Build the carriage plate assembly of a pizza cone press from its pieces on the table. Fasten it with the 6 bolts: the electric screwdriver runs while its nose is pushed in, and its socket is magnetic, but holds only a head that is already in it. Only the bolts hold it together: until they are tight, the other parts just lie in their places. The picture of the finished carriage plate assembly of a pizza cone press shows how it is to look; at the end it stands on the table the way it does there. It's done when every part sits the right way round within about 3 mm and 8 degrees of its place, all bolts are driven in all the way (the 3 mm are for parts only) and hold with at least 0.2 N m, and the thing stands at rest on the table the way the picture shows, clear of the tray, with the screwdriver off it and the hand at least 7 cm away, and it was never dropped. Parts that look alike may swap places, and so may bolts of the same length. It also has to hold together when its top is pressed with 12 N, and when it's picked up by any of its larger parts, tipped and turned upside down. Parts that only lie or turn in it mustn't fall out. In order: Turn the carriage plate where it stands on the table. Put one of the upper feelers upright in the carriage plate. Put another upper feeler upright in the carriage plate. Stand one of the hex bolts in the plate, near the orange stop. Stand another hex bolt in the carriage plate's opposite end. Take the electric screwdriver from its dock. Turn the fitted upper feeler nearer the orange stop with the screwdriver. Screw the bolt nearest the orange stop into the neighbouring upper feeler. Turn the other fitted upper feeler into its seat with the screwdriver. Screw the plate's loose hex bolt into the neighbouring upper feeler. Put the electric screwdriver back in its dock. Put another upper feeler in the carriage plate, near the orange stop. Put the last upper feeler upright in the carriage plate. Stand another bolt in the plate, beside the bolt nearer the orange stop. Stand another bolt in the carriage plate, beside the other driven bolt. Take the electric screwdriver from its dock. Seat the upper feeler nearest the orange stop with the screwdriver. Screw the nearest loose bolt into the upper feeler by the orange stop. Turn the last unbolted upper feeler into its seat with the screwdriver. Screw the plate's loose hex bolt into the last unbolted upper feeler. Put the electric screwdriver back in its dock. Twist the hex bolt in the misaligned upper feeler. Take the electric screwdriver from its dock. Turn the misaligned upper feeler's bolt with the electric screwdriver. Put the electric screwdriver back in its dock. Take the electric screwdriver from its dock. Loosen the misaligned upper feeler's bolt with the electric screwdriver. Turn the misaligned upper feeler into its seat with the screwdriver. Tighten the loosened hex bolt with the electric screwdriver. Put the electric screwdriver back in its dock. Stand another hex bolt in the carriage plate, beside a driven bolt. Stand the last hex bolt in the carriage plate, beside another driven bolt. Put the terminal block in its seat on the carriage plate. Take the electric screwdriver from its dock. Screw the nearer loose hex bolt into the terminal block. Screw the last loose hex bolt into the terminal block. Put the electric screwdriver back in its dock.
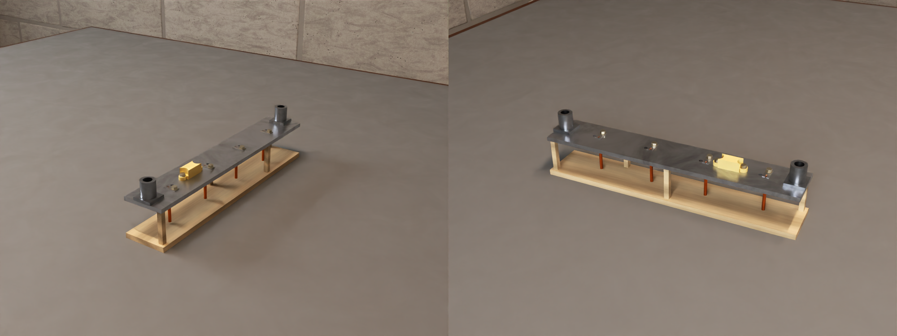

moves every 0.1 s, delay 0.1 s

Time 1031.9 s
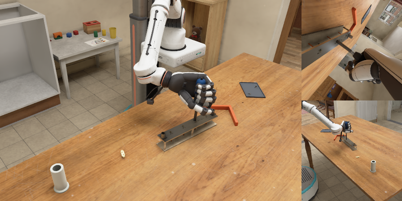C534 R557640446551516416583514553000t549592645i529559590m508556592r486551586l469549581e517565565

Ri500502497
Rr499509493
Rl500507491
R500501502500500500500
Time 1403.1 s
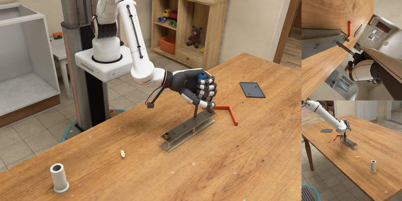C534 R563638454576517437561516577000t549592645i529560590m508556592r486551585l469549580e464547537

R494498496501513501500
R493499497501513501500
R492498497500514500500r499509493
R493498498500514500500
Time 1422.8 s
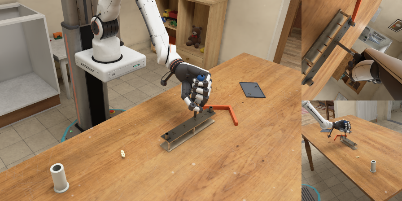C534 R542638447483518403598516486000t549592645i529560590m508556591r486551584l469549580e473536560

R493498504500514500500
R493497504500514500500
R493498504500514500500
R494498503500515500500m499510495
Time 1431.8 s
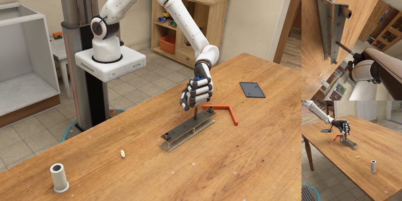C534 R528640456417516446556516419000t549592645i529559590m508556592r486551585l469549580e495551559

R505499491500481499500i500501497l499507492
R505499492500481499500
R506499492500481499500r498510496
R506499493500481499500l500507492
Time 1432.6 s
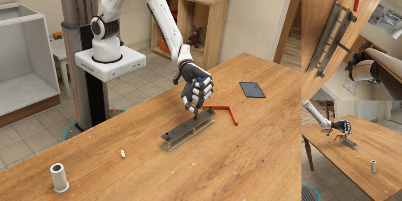C534 R537640448458516411590515460000t549592645i529559590m508556592r486551585l468549580e481540561

R509499495500481500500i500501496l500506491
R509499496500481499500r499510495
R509499497501481499500
R508499498501481499500
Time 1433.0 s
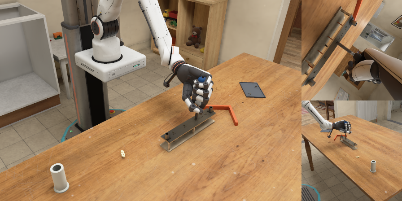C534 R543640447484516403598516486000t549592645i529559590m508556592r486551584l468549580e475538559

R509499499500481499500
R509499499500481499500
R509499500500481500500
R510499500500481500500
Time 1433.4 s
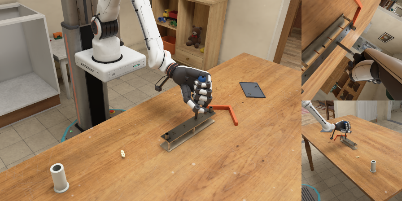C534 R549640447510516402598516513000t549592645i529559590m508556592r486551584l468549580e470538555

R510499501501481499500
R509499502501481499500r498511497l501507491
R509499503500481500500
R509499504500481500500
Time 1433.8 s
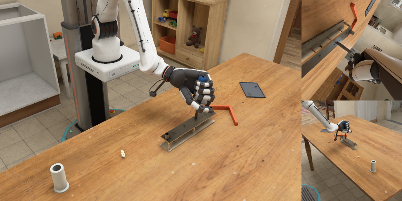C534 R555640448537517409591516539000t549592645i529559590m508556592r486551584l469549580e467539550

R509499504500481500500
R509499505500481500500
R508499505500481499500
R508499506501481499500l500506491
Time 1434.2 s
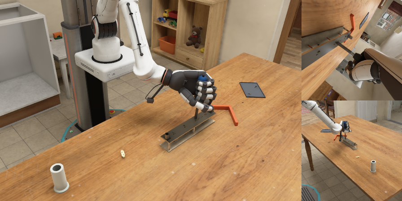C534 R560640451561516422576516563000t549592645i529560590m508556592r486551584l469549580e465543543

R508499507501481500500
R507499508500481500500
R506499508500481500500
R506499508500482500500
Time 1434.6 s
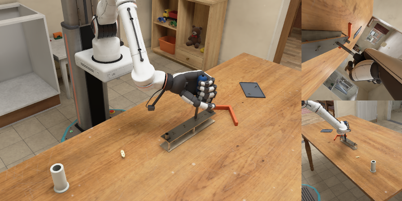C534 R564640456580517442556516581000t549592645i529559590m508556592r486551584l468549580e465549536

R505499509500482499500
R505499510500481499500r499511497
R504499510500481500500
R504499510500481500500
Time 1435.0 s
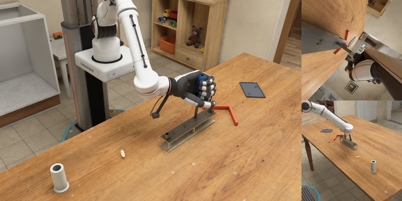C534 R567640461592517466532515594000t549592645i529559590m508556592r486551584l468549580e467557529

R503499510500482499500
R502499510500482499500
R502499511499481500500
R502499511499481500500
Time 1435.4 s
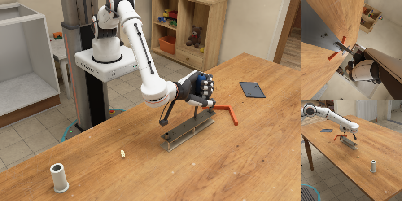C534 R568640467598517492505515599000t549592645i529560590m508556592r486551584l468549580e470568522

R501499509500485499500
hold
R500500502500498499500i499500497
hold
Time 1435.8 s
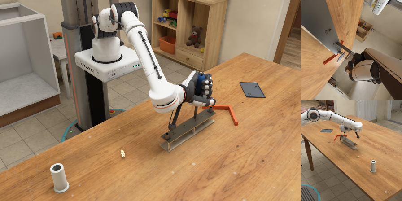C534 R568640470598517509489515598000t549592645i529559590m508556591r486551584l468549580e473578518

hold
hold
hold
R500499501r498511497
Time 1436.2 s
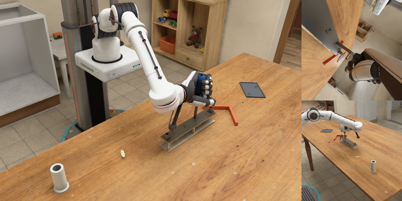C534 R568640470598517509488515598000t549592645i529559590m508556591r486551584l468549580e473578518

hold
R499498501
R499496501i500501496
R498494500
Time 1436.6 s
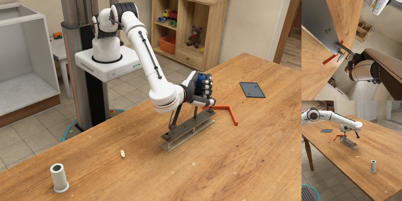C534 R568640471598517509488515598000t549592645i529559590m508556592r486551584l468549580e473578518

R498494498500503500500
R499496497500507501500m499510494
R499497496500511501500
R499497494500514501500
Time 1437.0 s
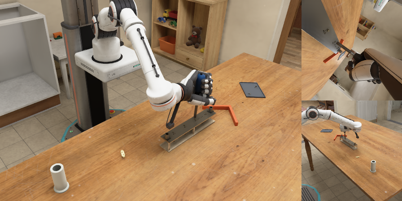C534 R568638469599516502495515599000t549592645i529559590m508556591r486551584l468549580e472575519

R498498493500514502500
R498498493500514502500m500510495
R497498493500514502500
R497498493500514502500
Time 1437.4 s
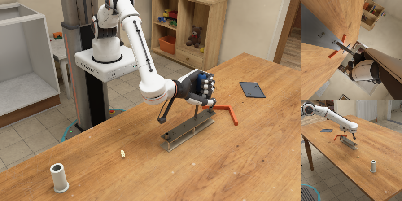C534 R568638465597516483514515598000t549592645i529559590m508556591r486551584l468549580e469565524

R496497494500514502500
R495497494500514502500
R495497495500514502500
R495497495500514501500
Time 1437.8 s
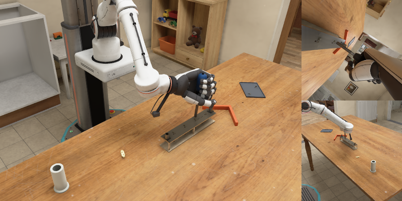C534 R566638460590517461537516592000t549592645i529559590m508556591r486551584l468549580e466557529

R494498495500514501500
R494498495501514501500
R494498495501514501500
R494499496500514501500
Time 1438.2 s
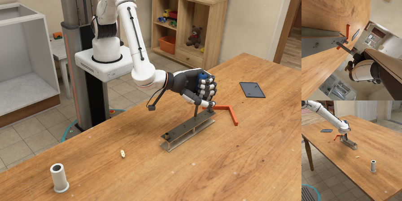C534 R564638456580517443555516582000t549592645i529559590m508556591r486551584l468549580e465550535

R493499497500514501500
R493499497501514501500
R493498496501514501500
R493498496500513501500
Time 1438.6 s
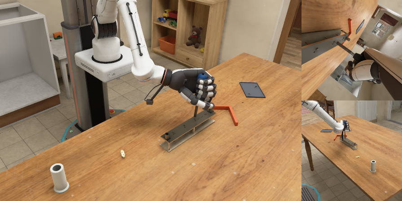C534 R561638453566518427571516568000t549592645i529559590m508556591r486551584l468549580e464545541

R493497497500513500500
R493498497501514500500
R492498497501514501500m499511496
R492498498500514500500
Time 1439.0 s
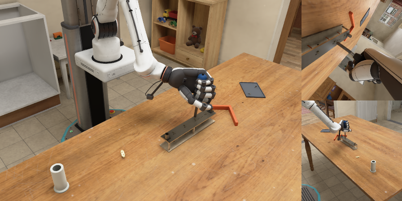C534 R557638450550518415584516552000t549592645i529559590m508556591r486551584l468549580e464541546

R492498498500514500500
R493498499501514500500
R492498499501514500500
R492498500500514500500
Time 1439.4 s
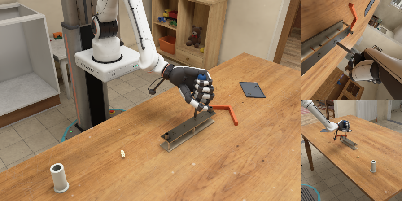C534 R553638448533518407592516536000t549592645i529559590m507556592r486551584l468549580e466538551

R492498500500514500500
R493497501501514500500m500510495
R493497501501514500500
R493497501500514500500
